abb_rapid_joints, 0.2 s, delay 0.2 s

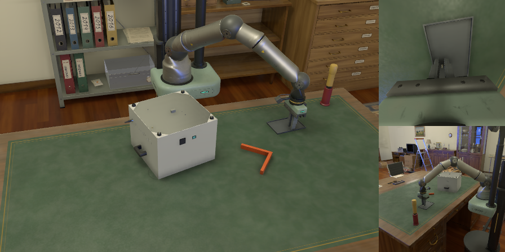R joints -26 53 23 78 -22 54 -38, 516 402 16, -1 0 -100, -100 -3 1, 12. Torso joints 432. Base. Camera 1849 -495 1065, -78 25 -57, 29 96 2
MoveAbsJ [-26.5,52.9,22.7,77.6,-22.3,53.8,-37.8], vmax, fine, tool0;
g_MoveTo 11.9;
Set_torso [431.6];
Set_base [0.0,0.0,0.0];

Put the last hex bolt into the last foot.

MoveAbsJ [-26.5,53.1,22.7,77.5,-22.3,53.8,-37.9], vmax, fine, tool0;
g_MoveTo 0.0;
